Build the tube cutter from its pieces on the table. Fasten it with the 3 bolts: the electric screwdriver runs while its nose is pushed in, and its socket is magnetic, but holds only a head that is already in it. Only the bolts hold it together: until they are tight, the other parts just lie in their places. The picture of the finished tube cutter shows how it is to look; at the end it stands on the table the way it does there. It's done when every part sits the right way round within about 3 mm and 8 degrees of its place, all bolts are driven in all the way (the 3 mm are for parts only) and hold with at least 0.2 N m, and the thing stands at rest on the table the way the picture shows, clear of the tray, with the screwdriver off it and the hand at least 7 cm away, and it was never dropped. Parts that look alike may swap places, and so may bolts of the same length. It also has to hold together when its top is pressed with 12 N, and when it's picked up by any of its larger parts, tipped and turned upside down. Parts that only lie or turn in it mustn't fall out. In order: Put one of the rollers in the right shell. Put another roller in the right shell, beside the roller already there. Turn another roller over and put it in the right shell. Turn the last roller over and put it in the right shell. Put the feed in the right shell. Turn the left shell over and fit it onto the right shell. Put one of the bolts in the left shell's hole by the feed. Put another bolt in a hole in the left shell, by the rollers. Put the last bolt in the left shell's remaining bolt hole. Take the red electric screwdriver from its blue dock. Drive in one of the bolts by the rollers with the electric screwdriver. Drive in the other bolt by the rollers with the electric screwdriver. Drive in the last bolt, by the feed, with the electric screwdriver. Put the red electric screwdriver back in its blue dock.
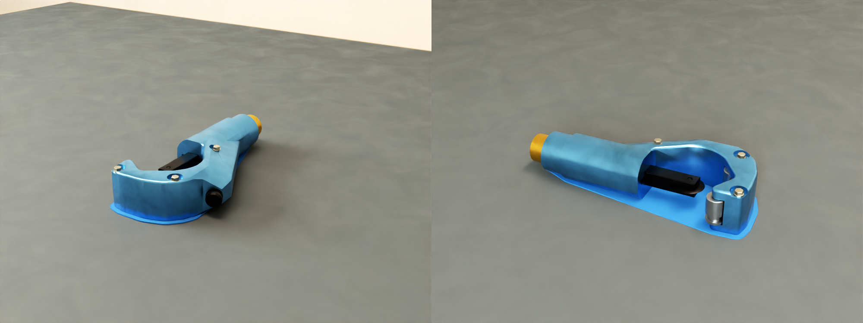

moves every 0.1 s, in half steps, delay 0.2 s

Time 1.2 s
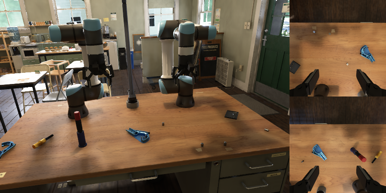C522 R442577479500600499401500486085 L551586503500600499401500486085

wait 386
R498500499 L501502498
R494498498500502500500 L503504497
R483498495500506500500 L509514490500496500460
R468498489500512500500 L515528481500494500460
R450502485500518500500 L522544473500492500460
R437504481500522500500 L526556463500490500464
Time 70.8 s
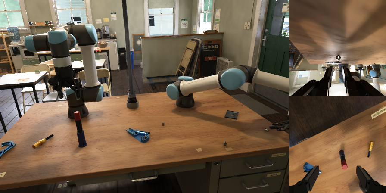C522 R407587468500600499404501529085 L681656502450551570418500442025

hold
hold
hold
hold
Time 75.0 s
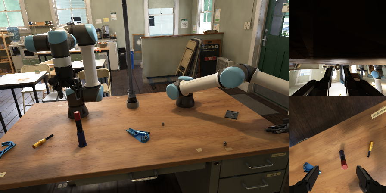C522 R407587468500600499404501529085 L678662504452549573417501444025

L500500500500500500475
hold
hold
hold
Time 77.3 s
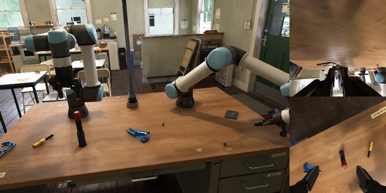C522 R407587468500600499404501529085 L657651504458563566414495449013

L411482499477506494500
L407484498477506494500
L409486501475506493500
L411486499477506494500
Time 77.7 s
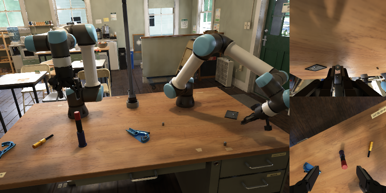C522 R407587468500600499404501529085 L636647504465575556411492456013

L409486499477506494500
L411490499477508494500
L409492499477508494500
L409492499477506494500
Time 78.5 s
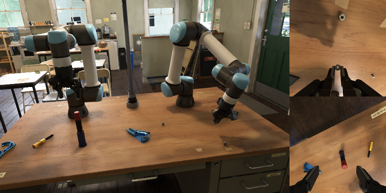C522 R407587468500600499404501529085 L596643503479593529405488470013

L409492501477506494500
L405496500477508494500
L405498498477508494500
L405498498476506496500
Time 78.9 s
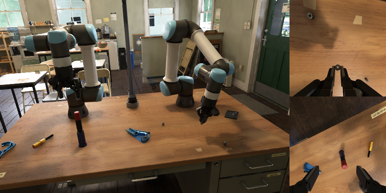C522 R407587468500600499404501529085 L575641502485598513403488477013

L405498498474506495500
L403500497475508493500
L405502498477508494500
L409504499476508496500
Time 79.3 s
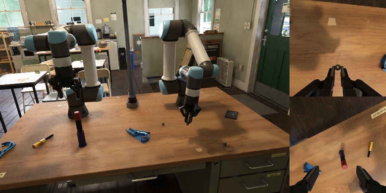C522 R407587468500600499404501529085 L554641502490599496402490484013

L409504499476506496500
L409504499476506496500
L409506499476508496500
L409508499477508494500
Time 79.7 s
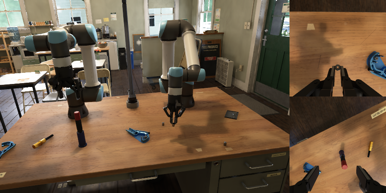C522 R407587468500600499404501529085 L533641501495598479401493491013

L407510500477506494500
L407512498476506496500
L414518498478508496500
L422522498481508495500
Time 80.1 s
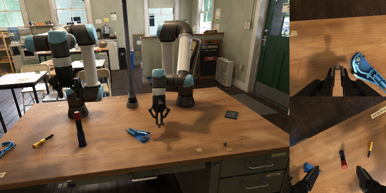C522 R407587468500600499404501529085 L513643502498593463400496498013

L438524498485506496500
L461526498490502497500
L480524497494502500500
L492516498
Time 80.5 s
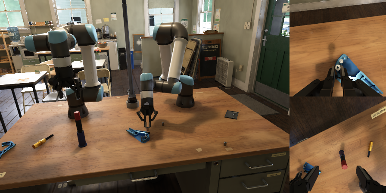C522 R407587468500600499404501529085 L497648501499588452400500502013

L498508499
hold
hold
hold
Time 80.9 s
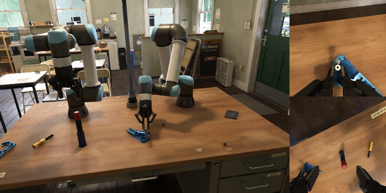C522 R407587468500600499404501529085 L495650501498587450400500503013

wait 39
L500502500
L500504500
L501506498500502500500
L502508499502504499500
L502510501
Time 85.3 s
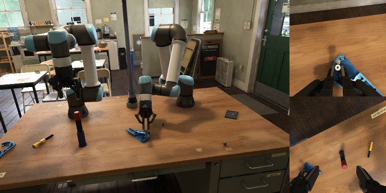C522 R407587468500600499404501529085 L495651501498587450400500503013

L500510500
L500510500
L500512500
L500512500
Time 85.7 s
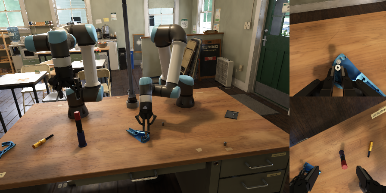C522 R407587468500600499404501529085 L496653501498587451400500505013

L500512500
L500510500
L500510500
L500508500
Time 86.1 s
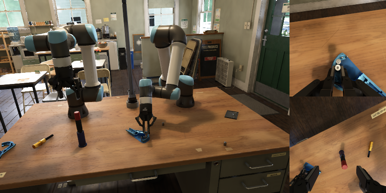C522 R407587468500600499404501529085 L496656501498587451400500505013

L500506500
hold
hold
hold
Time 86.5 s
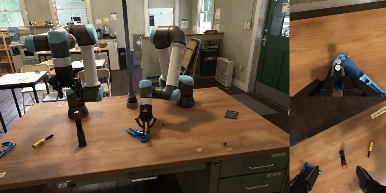C522 R407587468500600499404501529085 L496657501498587451400500505013

hold
hold
L500500500500500500515
L500500500500500500506
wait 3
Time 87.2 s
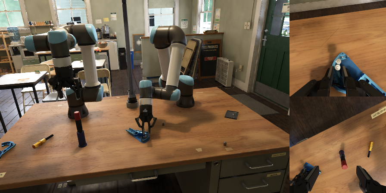C522 R407587468500600499404501529085 L496657501498587451400500505018

L500498500
L499490502
L499478502
L499468502
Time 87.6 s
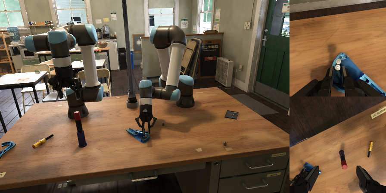C522 R407587468500600499404501529085 L496657501498587451400500505019

L499458502
L499458502
L500472500
L500486500
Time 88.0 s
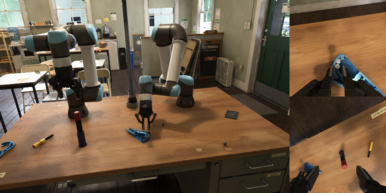C522 R407587468500600499404501529085 L495649501498587451400500505019

hold
L500498500
hold
hold
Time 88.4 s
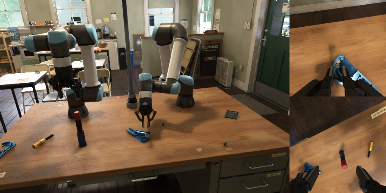C522 R407587468500600499404501529085 L496647501498587451400500505019

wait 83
L500496500
L502492501500500500506
L503488503504498501500
L507484506510498503500
L512484509516496502500
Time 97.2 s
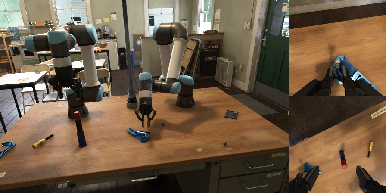C522 R407587468500600499404501529085 L496646501498587451400500505019

L517486513524494504500
L523492516530492506500
L524496519531492506500
L525498521534492505500
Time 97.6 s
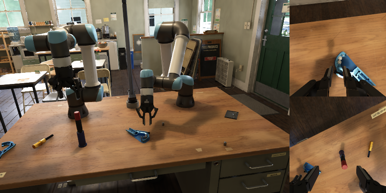C522 R407587468500600499404501529085 L498643503497592461400497502025

L526498519534492505500
L524500521534492505500
L524502521533492507500
L526504519533492507500
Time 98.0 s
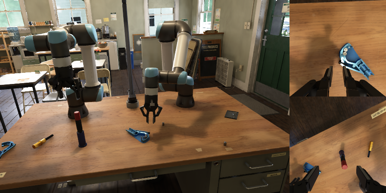C522 R407587468500600499404501529085 L504642508494599484400493494025

L526504519536492505500
L524504519536492505500
L524506519534492505500
L524506519534492505500
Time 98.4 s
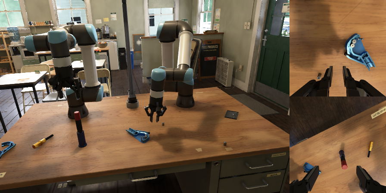C522 R407587468500600499404501529085 L509643512490599509401491486025

L524508519534492505500
L525508521534492505500
L526510519534492505500
L524510519533492507500
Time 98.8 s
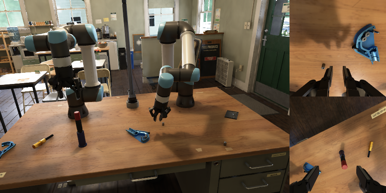C522 R407587468500600499404501529085 L514644517484593532403491478025

L524510521535492507500
L526512519536490505500
L524514519534492505500
L522516518531492506500
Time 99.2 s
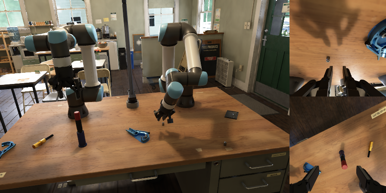C522 R407587468500600499404501529085 L520646521477581553405493469025

L522518518530492504500
L518522519526496503500
L511526520520496503500
L502526515510498503500
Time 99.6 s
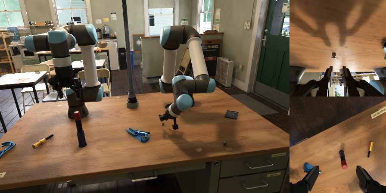C522 R407587468500600499404501529085 L525650526470566569408498462025

L497522510
L496516507
L499508504
hold
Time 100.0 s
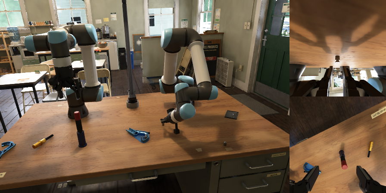C522 R407587468500600499404501529085 L526655529467558574408499460025

L500500500
hold
hold
hold
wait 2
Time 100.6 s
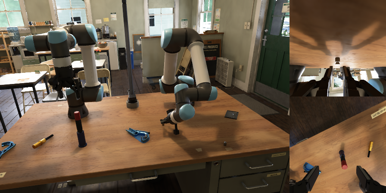C522 R407587468500600499404501529085 L526656530468559574408499460025

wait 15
L500502500
L499506502502500501500
L498512508
L497518512
L495520513
L495520511502500499500
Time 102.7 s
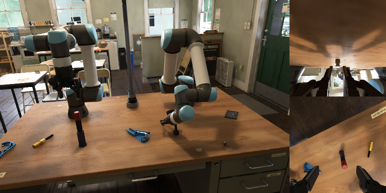C522 R407587468500600499404501529085 L526658531467558575408499460025

L498514508
L499506504
L498502501
hold
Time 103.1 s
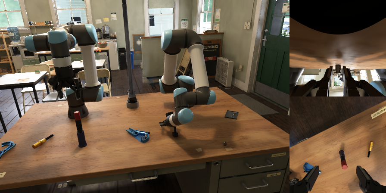C522 R407587468500600499404501529085 L525662533468557576408501460025

hold
L500500500498500499475
hold
hold
hold
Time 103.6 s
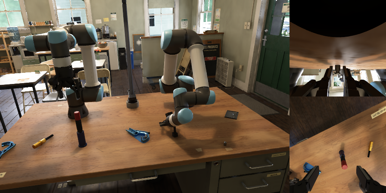C522 R407587468500600499404501529085 L524662533468558575408500460022

hold
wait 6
L500496500
L500492500
L501484498498498499500
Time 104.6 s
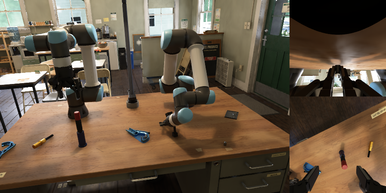C522 R407587468500600499404501529085 L524662533468558575408500460013

L500476494497498497500
L498474485489498493500
L495478478483496487500
L494484469475494483500
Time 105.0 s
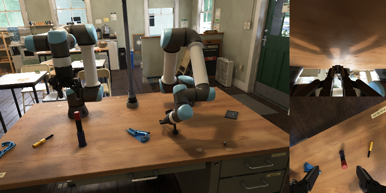C522 R407587468500600499404501529085 L524658532468560573409501459013

L493490465472492480500
L493494463470492480500
L493496463468492479500
L493498463468492479500
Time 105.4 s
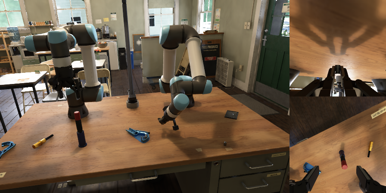C522 R407587468500600499404501529085 L523655525474576559411505454013

L493500463468492479500
L491500463469492477500
L491500463468492479500
L494500461468492479500
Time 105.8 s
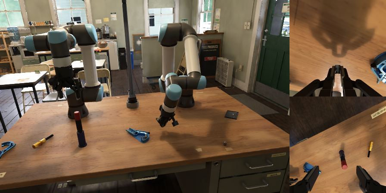C522 R407587468500600499404501529085 L522654516484591539415508447013

L493502463468492479500
L493504463469494477500
L493506463469494477500
L493508463468492479500
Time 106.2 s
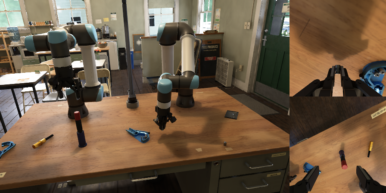C522 R407587468500600499404501529085 L520654508498599516420508440013

L493508463468492479500
L494508461469492477500
L494508461469492477500
L496510462467494477500
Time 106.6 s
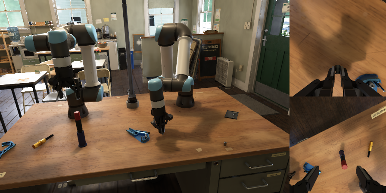C522 R407587468500600499404501529085 L518655500514599494425507434013

L495512464467494477500
L493514465468492479500
L495514465472494480500
L497516472477496484500
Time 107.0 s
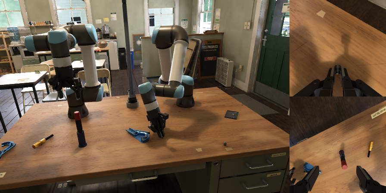C522 R407587468500600499404501529085 L517657491531591473430503428013

L496516482483496487500
L498516491489498493500
L499514498497500497500
hold
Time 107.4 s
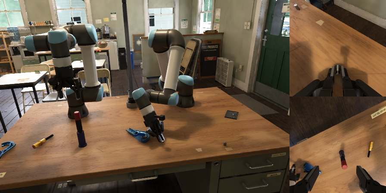C522 R407587468500600499404501529085 L516661486541583462433499425013

L500506500
hold
hold
hold
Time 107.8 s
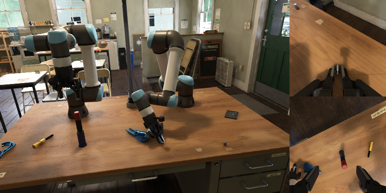C522 R407587468500600499404501529085 L516662486542582461433499426013

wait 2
L502500501500500500514
L500500500500500500512
hold
L500500500
hold
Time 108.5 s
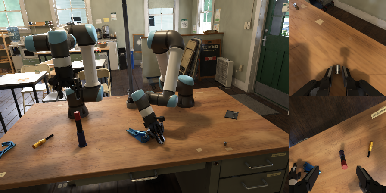C522 R407587468500600499404501529085 L516662486542582461433499426025

hold
L500498500
L500492500
L500488500
L501486498505500505500
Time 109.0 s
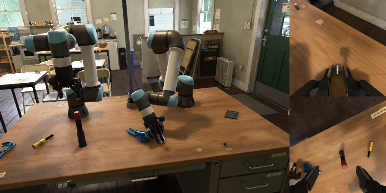C522 R407587468500600499404501529085 L516662486542582461433499426025

L502488499510500511500
L503490497516500519500
L503496495521500522500
L505498495522500525500
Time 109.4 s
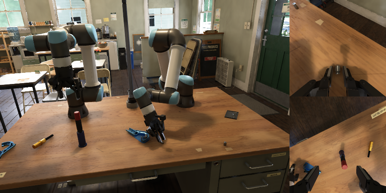C522 R407587468500600499404501529085 L516659486537586465433499426025

L505498495524500527500
L505498495526500527500
L505498495526498527500
L505498495524498527500
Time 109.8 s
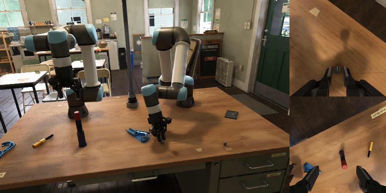C522 R407587468500600499404501529085 L518659485520596481433499426025

L505498495523500529500
L505498495526500527500
L505498495526500527500
L505498495524500527500
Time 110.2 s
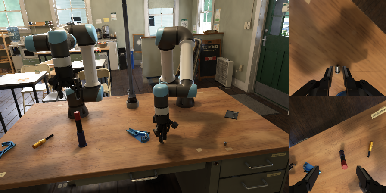C522 R407587468500600499404501529085 L519658484500600498434499425025

L505498495524500527500
L505498495526500527500
L505498495526500527500
L505498495526500527500
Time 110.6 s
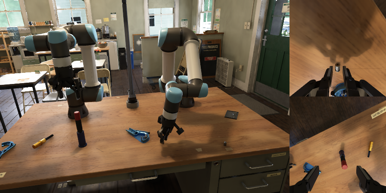C522 R407587468500600499404501529085 L520658483480597516434499425025

L505498495524500527500
L505498495524500527500
L505498495526500527500
L505498495526500527500
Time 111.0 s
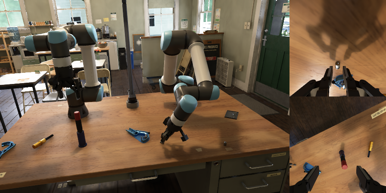C522 R407587468500600499404501529085 L521657482462586533434499425025

L505498495524500527500
L505496495522500525500
L505498495520500520500
L503500497515500514500
